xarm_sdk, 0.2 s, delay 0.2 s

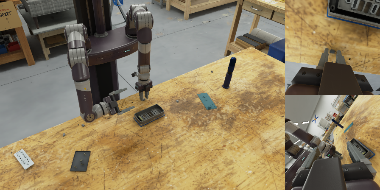R 462 -101 946, 1 100 0, 70 0 -71, 92. L 340 75 785, 0 0 -100, 1 -100 0, 28. Base. Camera 1296 -536 1767, -65 41 -65, 53 85 0
right.set_servo_cartesian([461.8, -101.3, 946.3, -90.0, -44.8, -0.3])
right.set_gripper_position(830)
left.set_servo_cartesian([340.2, 74.9, 784.6, -180.0, 0.1, 0.8])
left.set_gripper_position(251)
base.move(0.0, 0.0, 0.0)

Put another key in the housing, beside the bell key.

right.set_servo_cartesian([461.7, -101.6, 946.3, -90.1, -44.8, -0.3])
left.set_servo_cartesian([339.1, 75.2, 782.9, -180.0, 0.2, 0.3])
left.set_gripper_position(315)
